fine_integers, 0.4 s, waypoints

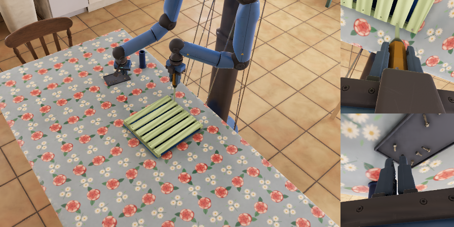R 393 -339 44, -25 -27 -93, 72 -69 0, 10. L 294 31 201, 0 0 -100, 26 -96 0, 29. Base. Camera 1132 1090 1414, -41 -54 -74, -81 59 2
39335,-33895,4380,27095,11582,-5133,968,29364,3085,20116,31125,4160,21,2867,0,0,0

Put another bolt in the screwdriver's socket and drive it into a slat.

39251,-33924,3591,27015,11705,-5256,984,29318,3152,20099,31132,4156,10,31,-8,1,-1
